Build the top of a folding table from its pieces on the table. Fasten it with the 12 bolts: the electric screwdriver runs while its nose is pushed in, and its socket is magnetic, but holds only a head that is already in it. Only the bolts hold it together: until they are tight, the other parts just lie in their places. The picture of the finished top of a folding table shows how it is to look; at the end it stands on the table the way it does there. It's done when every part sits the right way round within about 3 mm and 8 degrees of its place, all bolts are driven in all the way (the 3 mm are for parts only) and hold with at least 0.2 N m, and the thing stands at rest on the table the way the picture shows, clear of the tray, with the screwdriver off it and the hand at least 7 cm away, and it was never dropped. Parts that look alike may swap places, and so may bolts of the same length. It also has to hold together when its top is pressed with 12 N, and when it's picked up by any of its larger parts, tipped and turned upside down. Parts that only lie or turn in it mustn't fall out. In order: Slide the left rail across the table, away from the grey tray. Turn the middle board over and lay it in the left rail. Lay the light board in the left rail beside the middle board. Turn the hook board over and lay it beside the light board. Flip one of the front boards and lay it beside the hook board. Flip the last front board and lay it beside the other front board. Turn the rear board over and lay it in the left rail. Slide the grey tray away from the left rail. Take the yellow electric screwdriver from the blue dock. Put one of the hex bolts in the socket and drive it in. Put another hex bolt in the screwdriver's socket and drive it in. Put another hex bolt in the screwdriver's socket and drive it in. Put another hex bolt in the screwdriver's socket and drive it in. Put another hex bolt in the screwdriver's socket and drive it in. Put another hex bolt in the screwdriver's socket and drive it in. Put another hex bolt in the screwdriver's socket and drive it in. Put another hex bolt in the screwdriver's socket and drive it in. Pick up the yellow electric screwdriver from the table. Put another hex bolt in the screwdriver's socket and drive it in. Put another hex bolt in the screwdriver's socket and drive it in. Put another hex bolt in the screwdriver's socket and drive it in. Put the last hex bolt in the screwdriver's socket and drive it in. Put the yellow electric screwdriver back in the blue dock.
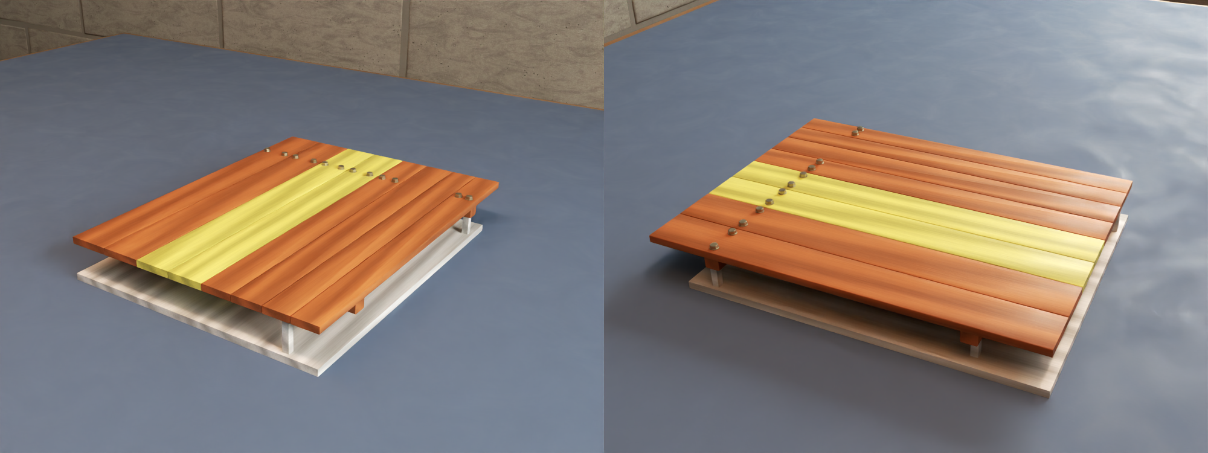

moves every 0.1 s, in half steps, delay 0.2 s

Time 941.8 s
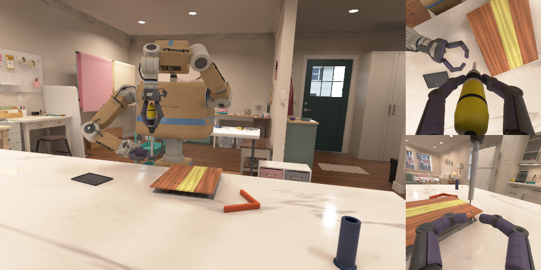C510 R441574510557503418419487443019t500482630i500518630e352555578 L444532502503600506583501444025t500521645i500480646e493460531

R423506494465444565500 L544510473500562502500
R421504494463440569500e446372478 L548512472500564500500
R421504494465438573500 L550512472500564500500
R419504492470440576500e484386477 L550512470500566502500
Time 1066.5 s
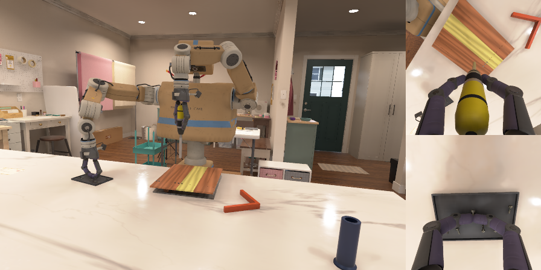C510 R378595509505600507589499454000t500492629i500506629e371498552 L474531496503600503552501414025t500521645i500480646e525457524

R502494504
hold
R502496502
hold
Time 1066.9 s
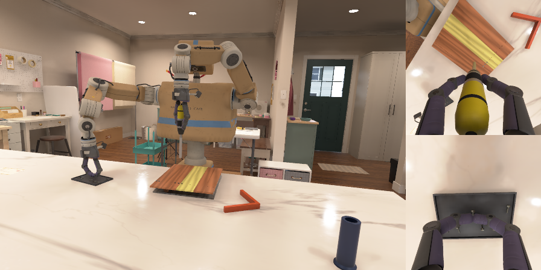C510 R378594509505600507589499454000t500492629i500506629e371498552 L474531496503600503552501414025t500521645i500480646e525457524

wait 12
R502490502500506500500
R502482504500516500500
R505468508500530500500 L502496502
R507454510500546500500
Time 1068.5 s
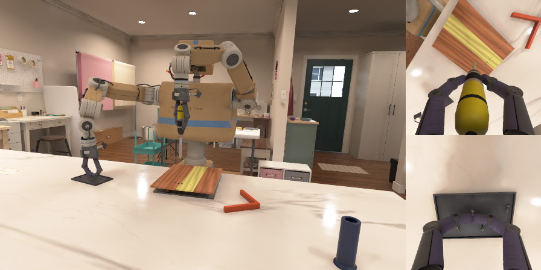C510 R378594509505600507588499453000t500492629i500506629e371497552 L474531496503600503552501414025t500521645i500480646e525457524

R511442517502564500500
R518430525502582500500e476468534
R521426535502590500500e471460546
R521432545502590498500e470460554
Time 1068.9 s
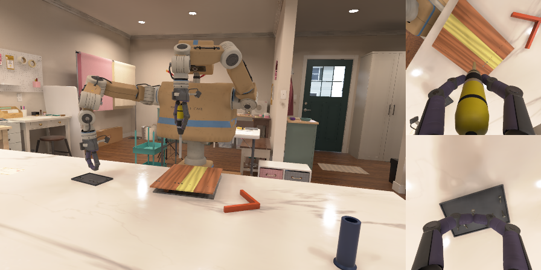C510 R379585512507600505568499427000t500492629i500506629e367494557 L474531496503600503552501414025t500521645i500480646e525458524

R516436553501590492500
R504442560499582486500e460482583
R489450563499570482500
R479456566496560476500e460512611
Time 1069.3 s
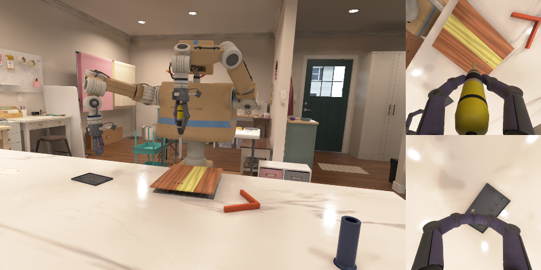C510 R383571522511599499508498400000t500492629i500506629e360487570 L474531496503600503552501414025t500521645i500480646e525457524

R473466562494550472500
R474474556492538473500
R480480548490528477500
R487484541490522479500
